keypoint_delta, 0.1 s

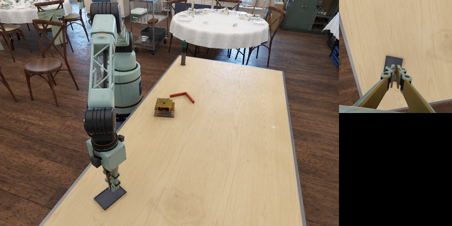R -212 797 574, -1 100 1, 78 1 -62, 6. Base. Camera 867, 1 59 80, 100 -2 0

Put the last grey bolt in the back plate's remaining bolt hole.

R500500500505500497495500504 B501504500
